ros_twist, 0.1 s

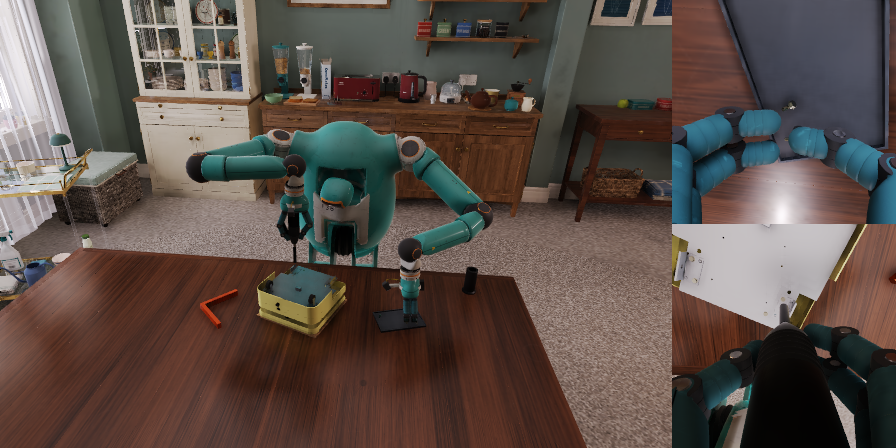R 307 -135 234, -1 -3 -100, 8 -100 3, 21, tips 0 -19 146, 12 21 146, -12 17 147. L 433 244 29, 9 8 -99, -100 2 -8, 5, tips 0 12 129, 12 -10 130, -12 -10 131. Base. Camera 1551 108 922, -89 -8 -46, -9 100 1

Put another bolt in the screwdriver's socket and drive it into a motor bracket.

right_twist: {linear: {x: 0.000, y: 0.000, z: 0.000}, angular: {x: 0.00, y: 0.00, z: 0.00}}
right_gripper: {position: 0.006}
right_thumb: {thumb_x: 0.000, thumb_y: 0.000, thumb_z: 0.000}
right_index: {index_x: 0.000, index_y: 0.000, index_z: 0.000}
right_middle: {middle_x: 0.000, middle_y: 0.000, middle_z: 0.000}
left_twist: {linear: {x: 0.002, y: -0.005, z: -0.052}, angular: {x: 0.03, y: -0.11, z: 0.00}}
left_gripper: {position: 0.005}
left_thumb: {thumb_x: 0.000, thumb_y: 0.000, thumb_z: 0.000}
left_index: {index_x: 0.000, index_y: 0.000, index_z: 0.000}
left_middle: {middle_x: 0.000, middle_y: 0.000, middle_z: 0.000}
cmd_vel: {linear: {x: 0.000, y: 0.000}, angular: {z: 0.00}}
